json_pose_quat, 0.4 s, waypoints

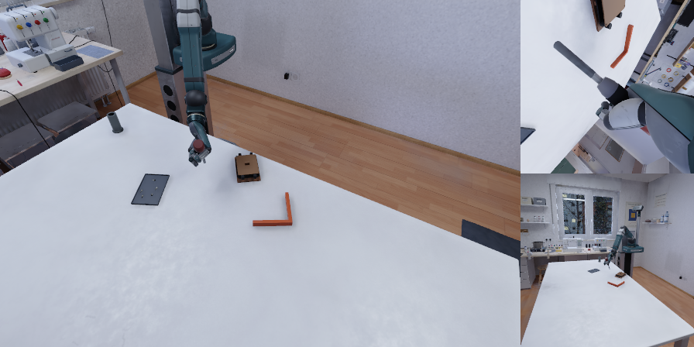R 425 -610 142, -11 -91 -39, 97 -2 -23, 0, tips 35 64 103, 20 39 66, 6 39 65. Base. Camera 942 -1101 780, -31 63 -71, 89 46 2
{"arm": {"position": [0.425, -0.610, 0.142], "rotation": [0.310, 0.550, 0.626, -0.458], "gripper": 0.000, "thumb": [0.035, 0.064, 0.103], "index": [0.020, 0.039, 0.066], "middle": [0.006, 0.039, 0.065]}, "base": [0.000, 0.000, 0.000]}

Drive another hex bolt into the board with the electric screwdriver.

{"arm": {"position": [0.386, -0.680, 0.114], "rotation": [0.186, 0.581, 0.664, -0.432], "thumb": [0.034, 0.066, 0.102], "index": [0.022, 0.047, 0.057], "middle": [0.006, 0.047, 0.057]}}
